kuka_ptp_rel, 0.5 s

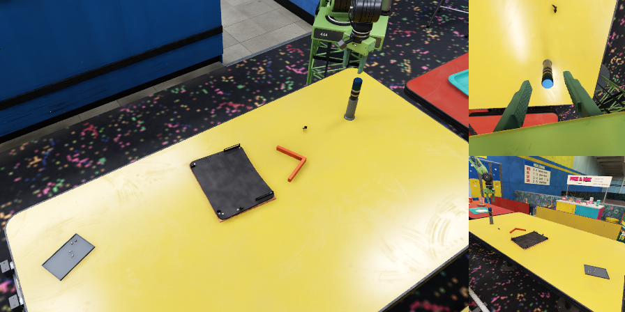R joints -11 24 120 -1 35 40, 686 122 1036, 2 -1 -100, -47 -88 0, 60. Torso joints 630. Base. Camera 2070 161 1971, -63 -25 -73, -34 94 -3

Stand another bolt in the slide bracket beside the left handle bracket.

PTP_REL {A1 -0.03, A2 0.03, A3 -0.02, A4 -0.03, A5 0.01, A6 0.05}
SET_base({forward 72.2, left -56.0, turn_left -0.01})
